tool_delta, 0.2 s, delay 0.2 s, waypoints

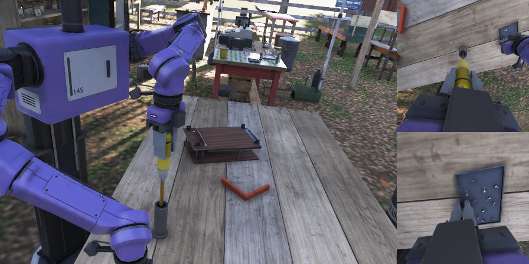R -89 664 448, 0 100 0, -1 0 -100, 10. L -48 391 670, 0 100 -1, -53 0 -85, 34. Base. Camera 685, 4 45 89, 100 -10 0

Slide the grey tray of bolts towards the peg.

R500500500500500500501 L527473439501500500467 B500500501
